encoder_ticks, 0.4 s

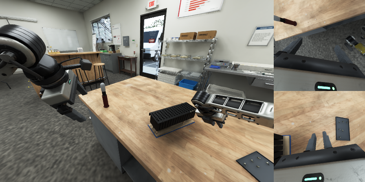R joints 91 29 -105 74 -121 97 86, 573 -302 106, 18 -63 -76, -68 -63 36, 22. L joints 96 77 -59 135 -84 102 -2, 347 281 289, 42 0 -91, -78 -51 -36, 108. Torso joints 339. Base. Camera 129 22 482, 87 22 -45, 24 -97 0
3081,2380,853,2887,672,3148,3030,22,3144,2922,1374,3582,1094,3205,2030,108,339,0,0,2048

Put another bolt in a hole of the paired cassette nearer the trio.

3077,2565,876,2895,824,3081,2760,22,3146,2921,1375,3581,1095,3207,2030,108,338,0,0,2048
